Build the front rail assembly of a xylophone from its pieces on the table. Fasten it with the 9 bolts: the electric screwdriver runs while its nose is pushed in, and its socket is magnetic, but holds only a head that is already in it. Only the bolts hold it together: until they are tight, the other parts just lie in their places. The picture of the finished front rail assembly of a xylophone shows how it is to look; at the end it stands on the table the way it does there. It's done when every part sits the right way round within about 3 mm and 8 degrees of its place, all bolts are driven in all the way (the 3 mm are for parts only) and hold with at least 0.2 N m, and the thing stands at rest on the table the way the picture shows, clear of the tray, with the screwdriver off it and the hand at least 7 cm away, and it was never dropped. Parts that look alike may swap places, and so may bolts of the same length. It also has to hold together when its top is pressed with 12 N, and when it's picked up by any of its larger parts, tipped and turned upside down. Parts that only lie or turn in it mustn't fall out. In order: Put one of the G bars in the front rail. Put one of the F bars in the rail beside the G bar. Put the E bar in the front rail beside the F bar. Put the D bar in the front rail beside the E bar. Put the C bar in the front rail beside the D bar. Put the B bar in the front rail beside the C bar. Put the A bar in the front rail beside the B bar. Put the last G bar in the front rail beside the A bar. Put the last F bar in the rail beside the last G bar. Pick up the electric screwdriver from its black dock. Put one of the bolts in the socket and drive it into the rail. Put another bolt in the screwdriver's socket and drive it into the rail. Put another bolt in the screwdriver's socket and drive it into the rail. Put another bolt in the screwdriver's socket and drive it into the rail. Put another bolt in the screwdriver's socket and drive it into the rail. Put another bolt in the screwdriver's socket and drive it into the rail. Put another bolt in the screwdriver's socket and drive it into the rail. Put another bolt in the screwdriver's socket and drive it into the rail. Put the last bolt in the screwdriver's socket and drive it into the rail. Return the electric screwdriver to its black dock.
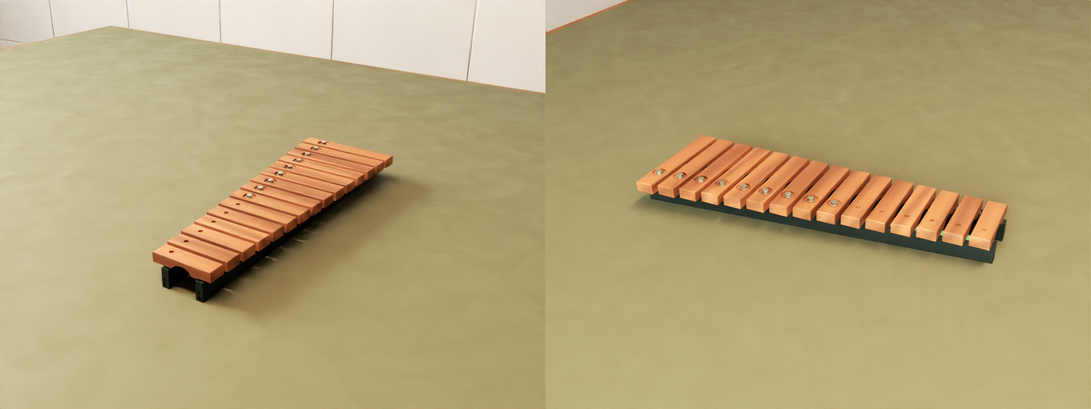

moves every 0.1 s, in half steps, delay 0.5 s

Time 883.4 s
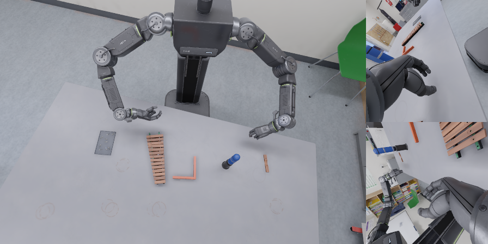C567 R480736363585465539546585475033t512517604i520562605m505562605r492533555l482533550e413692416 L623761338500600500598500518033t512483605i520438605m506437605r492466556l482467550e648698415

B523537475
B520531479
B516525482
B512520486
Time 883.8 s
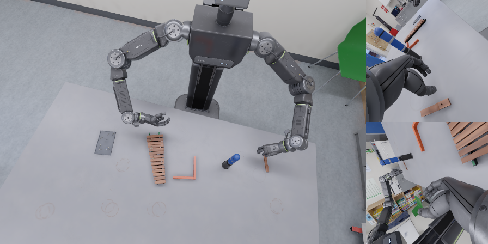C567 R491736353589465530543585471033t512517604i520562605m505562605r492533555l482533550e431692413 L631762313500600500600500507033t512483605i520438605m506437605r492466556l482467550e664698386

B508514491
B504507496
hold
hold
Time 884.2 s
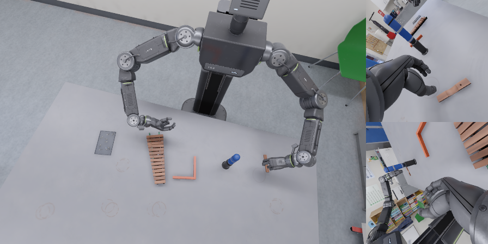C567 R499736347591465523541585468033t512517604i520562605m505562605r492533555l482533550e443692410 L635762296500600500600500500033t512483605i520438605m506437605r492466556l482467550e674698365

hold
hold
hold
L500500502
